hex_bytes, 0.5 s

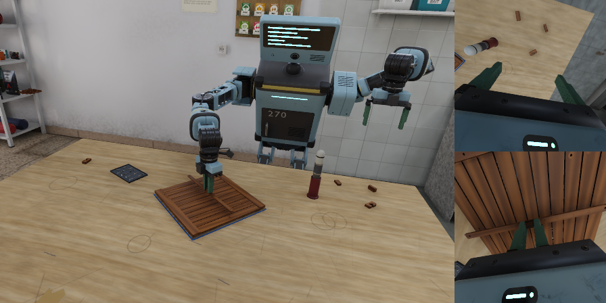R -46 588 961, 0 100 1, 60 1 -80, 17. L 579 318 1006, 0 100 -1, 97 0 -23, 110. Base. Camera 646, 2 41 91, 100 -4 0

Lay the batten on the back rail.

7CE84A8777FF80083AEB9800800800800800800000800800800
